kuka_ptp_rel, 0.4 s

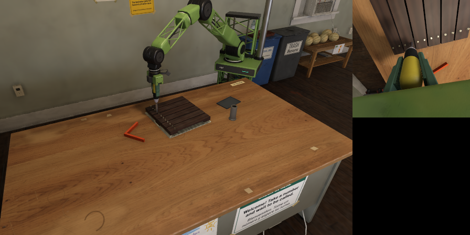R joints 12 52 66 0 62 19, 1038 -211 168, 0 0 -100, 51 86 0, 33. Torso joints 569. Base. Camera 2145 478 876, -74 -37 -56, -44 90 -1

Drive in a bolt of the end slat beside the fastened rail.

PTP_REL {A1 -0.02, A2 0.02, A3 0.04, A4 0.00, A5 -0.06, A6 0.02}
GRIP(0.3)
